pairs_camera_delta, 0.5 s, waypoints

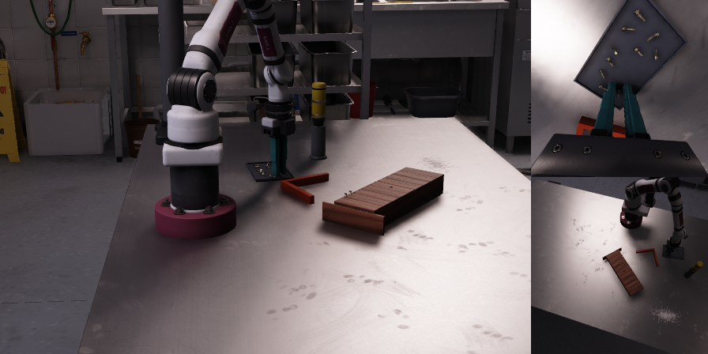R 34 -17 2057, 1 95 30, 71 -22 67, 12. Camera 621, -1 -95 -30

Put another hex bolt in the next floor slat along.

position x=+0 y=-5 z=-3 grip=-12
